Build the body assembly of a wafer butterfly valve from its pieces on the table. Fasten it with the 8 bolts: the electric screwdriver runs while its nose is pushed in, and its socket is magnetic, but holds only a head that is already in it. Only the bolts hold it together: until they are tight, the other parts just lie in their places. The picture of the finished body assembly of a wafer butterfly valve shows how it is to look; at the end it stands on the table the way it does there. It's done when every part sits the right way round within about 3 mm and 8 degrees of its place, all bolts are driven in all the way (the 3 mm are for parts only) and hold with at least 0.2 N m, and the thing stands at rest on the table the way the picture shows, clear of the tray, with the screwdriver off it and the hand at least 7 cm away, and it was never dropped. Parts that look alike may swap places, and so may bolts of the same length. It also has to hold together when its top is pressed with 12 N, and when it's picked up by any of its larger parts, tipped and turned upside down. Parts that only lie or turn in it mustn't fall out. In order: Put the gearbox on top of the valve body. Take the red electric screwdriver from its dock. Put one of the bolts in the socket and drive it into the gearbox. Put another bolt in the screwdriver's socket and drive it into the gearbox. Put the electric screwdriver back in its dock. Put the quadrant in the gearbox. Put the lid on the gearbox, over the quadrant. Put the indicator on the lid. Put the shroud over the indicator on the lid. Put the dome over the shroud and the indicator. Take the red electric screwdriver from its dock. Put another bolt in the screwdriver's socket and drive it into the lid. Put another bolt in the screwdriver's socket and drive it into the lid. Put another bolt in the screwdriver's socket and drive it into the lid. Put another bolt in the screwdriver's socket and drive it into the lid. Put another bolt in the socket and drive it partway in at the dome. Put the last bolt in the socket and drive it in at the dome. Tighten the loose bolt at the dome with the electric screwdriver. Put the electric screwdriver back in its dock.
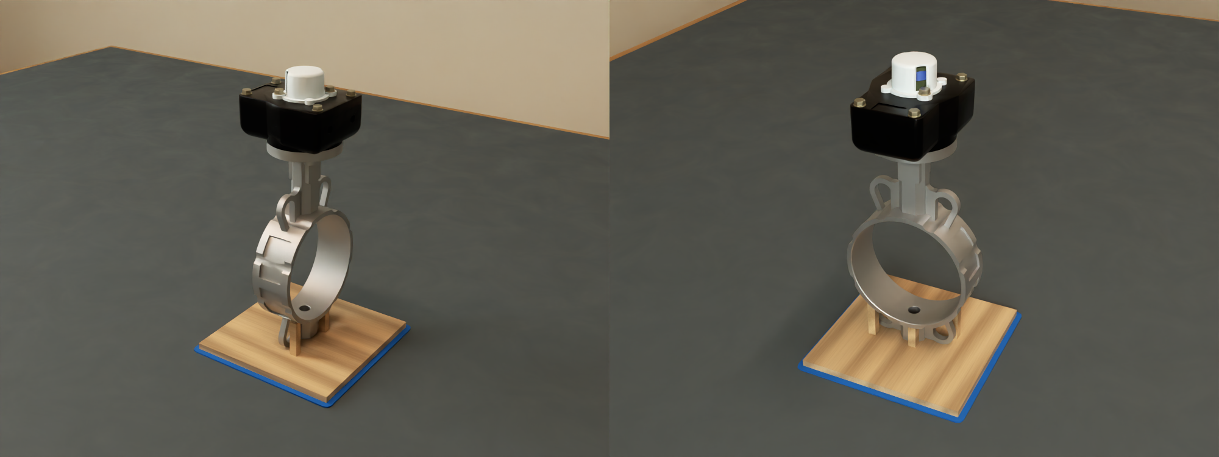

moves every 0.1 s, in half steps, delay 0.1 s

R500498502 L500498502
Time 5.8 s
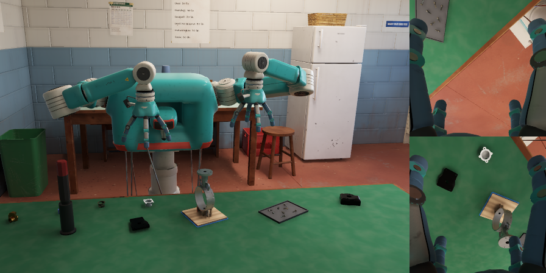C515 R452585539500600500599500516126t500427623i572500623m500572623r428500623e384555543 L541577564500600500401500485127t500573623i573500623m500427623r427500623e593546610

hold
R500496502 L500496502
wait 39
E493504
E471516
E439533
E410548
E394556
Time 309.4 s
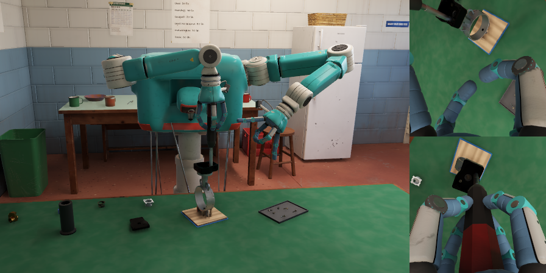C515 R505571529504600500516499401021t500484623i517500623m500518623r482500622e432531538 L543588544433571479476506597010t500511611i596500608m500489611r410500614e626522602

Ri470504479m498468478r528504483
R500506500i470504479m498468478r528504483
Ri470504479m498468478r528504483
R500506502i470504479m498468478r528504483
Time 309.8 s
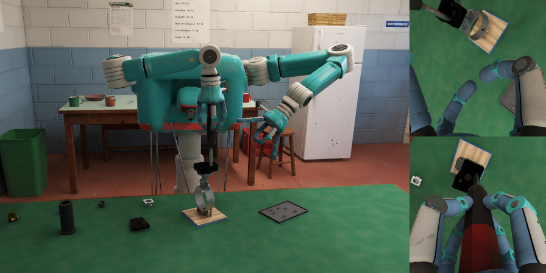C515 R505571529504600500516499401021t500484623i517500623m500518623r482500622e432531538 L543588544433571479476506597010t500511611i596500608m500489611r410500614e626522602

Ri470504479m498468478r528504483
Ri470504479m498468478r528504483
Ri470504479m498468478r528504483
Ri470504479m498468478r528504483
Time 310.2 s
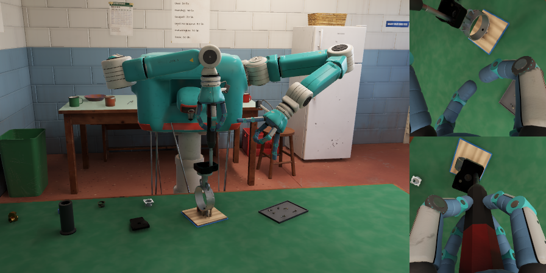C515 R505571529504600500516499401021t500484623i517500623m500518623r482500622e432531538 L543588544433571479476506597010t500511611i596500608m500489611r410500614e626522602

R500506502i470504479m498468478r528504483
Ri470504479m498468478r528504483
Ri470504479m498468478r528504483
Ri470504479m498468478r528504483
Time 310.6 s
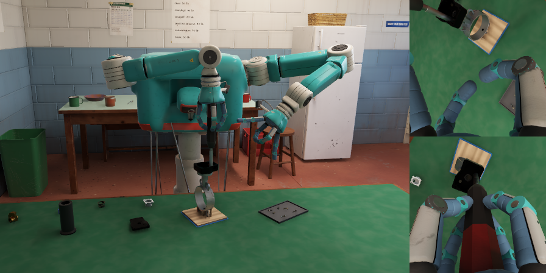C515 R505571529504600500516499401021t500484623i517500623m500518623r482500622e432531538 L543588544433571479476506597010t500511611i596500608m500489611r410500614e626522602

Ri470504479m498468478r528504483
R500506502i470504479m498468478r528504483
Ri470504479m498468478r528504483
Ri470504479m498468478r527504483
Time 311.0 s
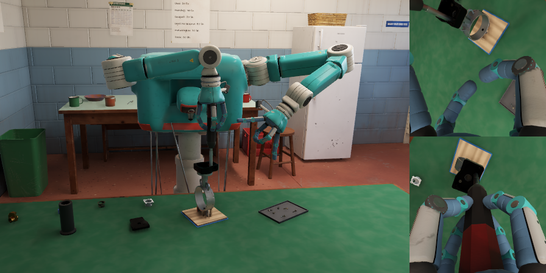C515 R505571529504600500517499401021t500484623i517500623m500518623r482500622e432531538 L543588544433571479476506597010t500511611i596500608m500489611r410500614e626522602

Ri470504479m498468478r528504483
Ri470504479m498468478r528504483
Ri470504479m498468478r528504483
Ri470504479m498468478r528504483
Ri470504479m498468478r528504483
Ri470504479m498468478r528504483
Ri470504479m498468478r528504483
Ri470504479m498468478r528504483
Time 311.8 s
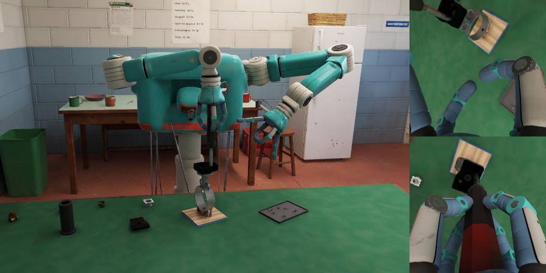C515 R505571529504600500516499401021t500484623i517500623m500518623r482500622e432531538 L543588544433571479476506597010t500511611i596500608m500489611r410500614e626522602

Ri470504479m498468478r528504483
Ri470504479m498468478r528504483
Ri470504479m498468478r528504483
Ri470504479m498468478r528504483
Ri470504479m498468478r528504483
Ri470504479m498468478r528504483
Ri470504479m498468478r528504483
Ri470504479m498468478r528504483
Ri470504479m498468478r528504483
Ri470504479m498468478r528504483
Ri470504479m498468478r528504483
Ri470504479m498468478r528504483
Ri470504479m498468478r528504483
Ri470504479m498468478r528504483
Ri470504479m498468478r528504483
Ri470504479m498468478r528504483
Ri470504479m498468478r528504483
Ri470504479m498468478r528504483
Ri470504479m498468478r528504483
Ri470504479m498468478r528504483
Ri470504479m498468478r528504483
Ri470504479m498468478r528504483
Ri470504479m498468478r528504483
Ri470504479m498468478r528504483
Ri470504479m498468478r528504483
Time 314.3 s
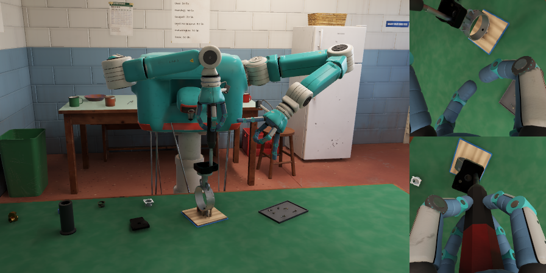C515 R505571529504600500516499401021t500484623i517500623m500518623r482500622e432531538 L543588544433571479476506597010t500511611i596500608m500489611r410500614e626522602

Ri470504479m498468478r528504483
Ri470504479m498468478r528504483
Ri470504479m498468478r528504483
Ri470504479m498468478r528504483
Ri470504479m498468478r528504483
Ri470504479m498468478r528504483
Ri470504479m498468478r528504483
Ri470504479m498468478r528504483
Ri470504479m498468478r528504483
Ri470504479m498468478r528504483
Ri470504479m498468478r528504483
Ri470504479m498468478r528504483
Ri470504479m498468478r528504483
Ri470504479m498468478r528504483
Ri470504479m498468478r528504483
Ri470504479m498468478r528504483
Ri470504479m498468478r528504483
Ri470504479m498468478r528504483
Ri470504479m498468478r528504483
Ri470504479m498468478r528504483
Ri470504479m498468478r528504483
Ri470504479m498468478r528504483
Ri470504479m498468478r528504483
Ri470504479m498468478r528504483
Ri470504479m498468478r528504483 E496500
Ri470504479m498468478r528504483 E479500
Ri470504479m498468478r528504483 E455500
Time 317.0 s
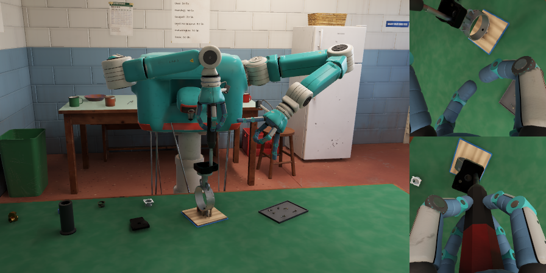C515 R505571529504600500516499401021t500484623i517500623m500518623r482500622e432531538 L543588544433571479476506597010t500511611i596500608m500489611r410500614e626522602

Ri470504479m498468478r528504483 E440500
Ri470504479m498468478r528504483 E446500
Ri470504479m498468478r528504483
Ri470504479m498468478r528504483
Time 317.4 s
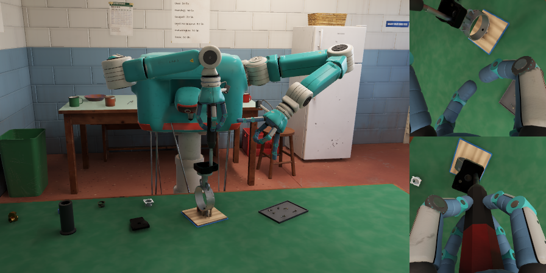C515 R505571529504600500516499401021t500484623i517500623m500518623r482500622e432531538 L543588544433571479476506597010t500511611i596500608m500489611r410500614e626522602

Ri470504479m498468478r528504483
Ri470504479m498468478r528504483
Ri470504479m498468478r528504483
Ri470504479m498468478r528504483
Ri470504479m498468478r528504483
Ri470504479m498468478r528504483
Ri470504479m498468478r528504483
Ri470504479m498468478r528504483
Ri470504479m498468478r528504483
Ri470504479m498468478r528504483
Ri470504479m498468478r528504483
Ri470504479m498468478r528504483
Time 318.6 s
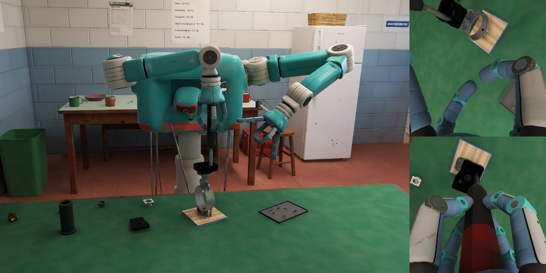C515 R505571529504600500516499401021t500484623i517500623m500518623r482500622e432531538 L543588544433571479476506597010t500511611i596500608m500489611r410500614e626522602

Ri470504479m498468478r528504483
Ri470504479m498468478r528504483
Ri470504479m498468478r528504483
Ri470504479m498468478r528504483
Ri470504479m498468478r528504483
Ri470504479m498468478r528504483
Ri470504479m498468478r528504483
Ri470504479m498468478r528504483
Ri470504479m498468478r528504483
Ri470504479m498468478r528504484
Ri470504479m498468478r528504484
Ri470504479m498468478r528504483
Ri470504479m498468478r528504483
Ri470504479m498468478r528504483
Ri470504479m498468478r528504483
Ri470504479m498468478r528504483
Ri470504479m498468478r528504483
Ri470504479m498468478r528504483
Ri470504479m498468478r528504483
Ri470504479m498468478r528504483
Ri470504479m498468478r528504483
Ri470504479m497468478r528504483
Ri470504479m497468478r528504483
Ri470504479m497468478r528504483
Ri470504479m497468478r528504483
Ri470504479m497468478r528504483
Ri470504479m497468478r528504483
Ri470504479m497468478r528504483
Ri470504479m497468478r528504483
Ri470504479m497468478r528504483
Ri470504479m497468478r528504483
Ri470504479m497468478r528504483
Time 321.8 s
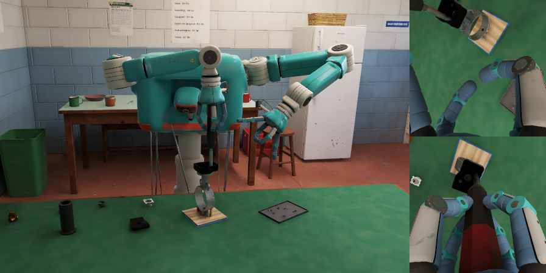C515 R505571529504600500516499401021t500484623i517500623m500518623r482500622e432531538 L543588544433571479476506597010t500511611i596500608m500489611r410500614e626522602

Ri470504479m497468478r528504483
Ri470504479m497468478r528504483
Ri470504479m497468478r528504483
Ri470504479m497468478r528504483
Ri470504479m497468478r528504483
Ri470504479m497468478r528504483
Ri470504479m497468478r528504483
Ri470504479m497468478r528504483
Ri470504479m497468478r528504483
Ri470504479m497468478r528504483
R498498502i470504479m497468478r528504483
R498482502i470504479m497468478r528504483
R500468502i470504479m497468478r528504483
R502456502i470504479m497468478r528504483
R492452501t499521488i470504479m497468478r528504483e494468503
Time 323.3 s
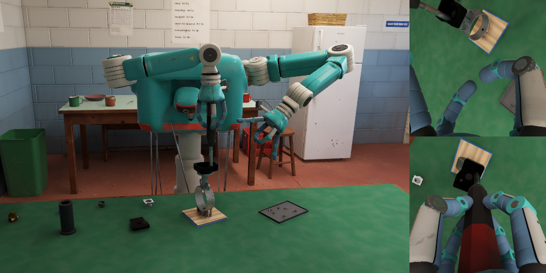C515 R505567529503600500516500401021t500484623i517500623m500518623r482500622e433528538 L543588544433571479476506597010t500511611i596500608m500489611r410500614e626522602

R473452499i470504479m497468478r528504483e473458499
R446460491i470504479m497468478r529504482
R418476482t499521487i470504479m497468478r529504483e421486492
R399498479t499521487i470504479m497468478r528504483
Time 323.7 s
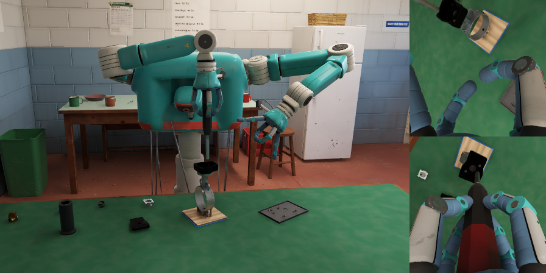C515 R497559528503600500516500401021t500483623i517500623m500518623r482500623e423523537 L543588544433571479476507597010t500511611i596500608m500489611r410500614e626522602

R394496476t499521487i470504479m497468477r529504482e399488502
R394492476t499521487i470504479m497468477r529504482
R391490479t499521487i470504479m497468478r529504482e401490513
R390490477t499521487i470504479m497468478r529504482
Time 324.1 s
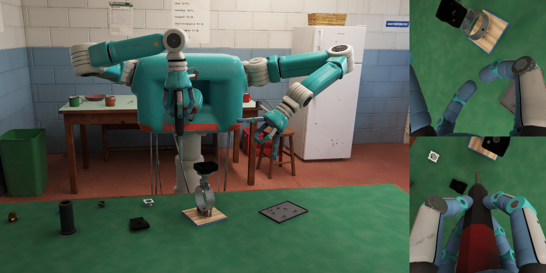C515 R474560522504600500516500401021t500483623i517500623m500518623r482500623e401521539 L543588544433571479476506597010t500511611i596500608m500489611r410500614e626522603

R392492474t499521487i470504479m497468478r529504482
R392498476t499521487i470504479m497468478r529504482
R394494476500500502500i470504480m497468478r529504482
R394494474i470504480m497468478r529504482
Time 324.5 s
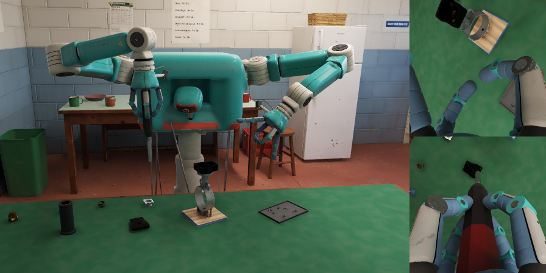C515 R454559517504600500516500401021t500484623i517500623m500518623r482500623e386522543 L543588544433571479476506597010t500511611i596500608m500489611r410500614e626522602

R395494472i470504480m497468478r529504482
R398494473t499521487i470504479m497468477r529504481
R400496475t499521487i470504479m497468477r529504481
R400504477i470504480m497468478r529504482e450498537
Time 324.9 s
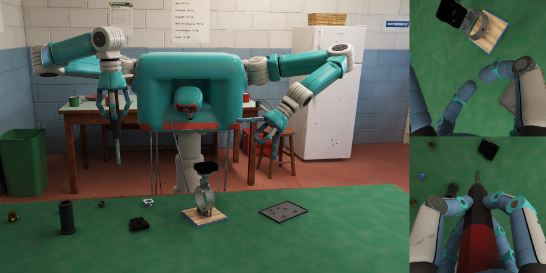C515 R431559511503600501516500401021t500484623i517500623m500518623r482500623e371523550 L542588544433571479476506597010t500511611i596500608m500489611r410500614e626522602

R402516477i470504480m497468478r529504482
R406532476i470504480m497468478r529504482
R412550475500500502500t499521487i470504479m497468477r529504481
R421560477t499521487i470504479m497468477r529504481
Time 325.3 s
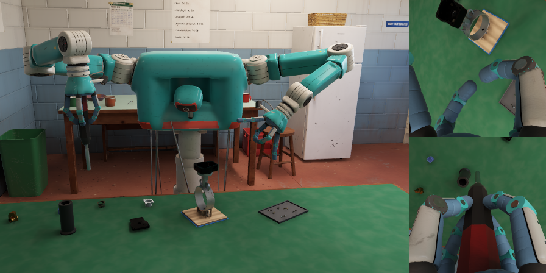C515 R410564505503600501516500401021t500484623i517500623m500518623r482500623e361525558 L543588544433571479476506597010t500511611i596500608m500489611r410500614e626521602

R432564484t499521488i470504480m497468478r529504482
R450560491t499521487i470504479m497468478r529504481
R477550498498500500500t499521488i470504480m497468478r529504482
R498532500t499521487i470504479m497468477r529504481
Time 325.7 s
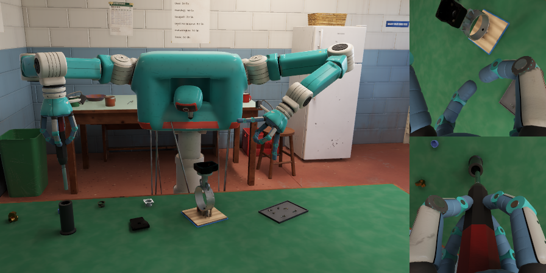C515 R396578501503600501516501401021t500484623i517500623m500518623r482500623e356531563 L542588544433571479476506597010t500511611i596500608m500489611r410500614e626521602

R502512502t499521487i470504479m497468477r529504481
Rt499521487i470504479m497468477r529504481
Rt499521488i471504480m497468478r529504482
Rt499521488i471504480m497468478r529504482
